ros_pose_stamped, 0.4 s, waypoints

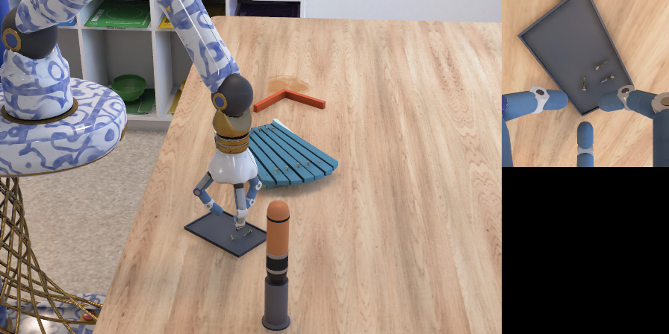R 492 -229 57, 0 0 -100, 99 -16 0, 35, tips 0 -29 133, 20 11 133, -21 12 133. Base. Camera 632 -1567 903, -7 87 -48, 100 8 0
pose: {position: {x: 0.4917, y: -0.2290, z: 0.0569}, orientation: {x: -0.761, y: -0.649, z: 0.001, w: 0.001}}
gripper: {position: 0.0348}
thumb: {thumb_x: 0.0000, thumb_y: -0.0285, thumb_z: 0.1328}
index: {index_x: 0.0202, index_y: 0.0113, index_z: 0.1327}
middle: {middle_x: -0.0213, middle_y: 0.0122, middle_z: 0.1328}
base: {forward: 0.0000, left: 0.0000, turn_left: 0.000}

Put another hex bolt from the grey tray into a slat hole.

pose: {position: {x: 0.4912, y: -0.2340, z: 0.0331}, orientation: {x: -0.762, y: -0.647, z: 0.001, w: 0.000}}
gripper: {position: 0.0174}
thumb: {thumb_x: 0.0000, thumb_y: -0.0222, thumb_z: 0.1327}
index: {index_x: 0.0113, index_y: 0.0066, index_z: 0.1330}
middle: {middle_x: -0.0113, middle_y: 0.0063, middle_z: 0.1328}
base: {forward: 0.0006, left: -0.0003, turn_left: 0.001}
